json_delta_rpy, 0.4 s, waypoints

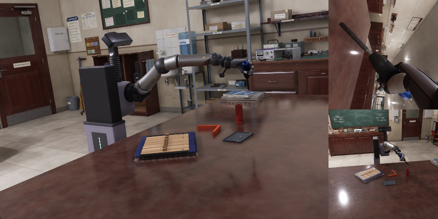R 146 -850 294, -30 -71 -63, 72 -60 34, 0, tips 13 46 99, 20 42 100, 4 32 101, -10 40 99. Base. Camera -1496 -1586 526, 76 61 -20, 60 -79 -11

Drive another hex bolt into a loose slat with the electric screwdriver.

{"arm": {"position": {"x": 71.3, "y": 51.1, "z": -34.2}, "rotation": {"roll": 9.7, "pitch": -12.5, "yaw": 12.2}, "thumb": {"thumb_x": 5.0, "thumb_y": 17.0, "thumb_z": -9.0}, "index": {"index_x": -3.2, "index_y": -9.4, "index_z": -4.8}, "middle": {"middle_x": 0.0, "middle_y": -2.2, "middle_z": -2.2}, "ring": {"ring_x": 0.1, "ring_y": -1.2, "ring_z": -0.5}}, "base": {"forward": -0.1, "left": 0.0, "turn_left": 0.0}}
